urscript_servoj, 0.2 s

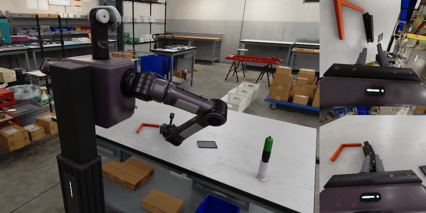R joints 58 59 -123 116 44 -22 -122, 470 -113 92, 81 47 -35, 49 -87 -3, 14. L joints 77 82 -109 123 -12 13 -30, 435 137 170, 37 -78 -50, 22 -45 86, 32. Torso joints 726. Base. Camera -654 -758 719, 79 51 -35, 55 -84 2
servoj([1.0163, 1.0266, -2.1395, 2.0200, 0.7701, -0.3866, -2.1259]) # right
rq_move(223) # right
servoj([1.3511, 1.4265, -1.9071, 2.1502, -0.2016, 0.2277, -0.5224]) # left
rq_move(181) # left
set_torso([0.726])
set_base([0.000, 0.000, 0.0000])

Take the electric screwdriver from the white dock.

servoj([1.0160, 1.0260, -2.1394, 2.0190, 0.7703, -0.3854, -2.1254]) # right
set_base([0.000, 0.000, 0.0002])
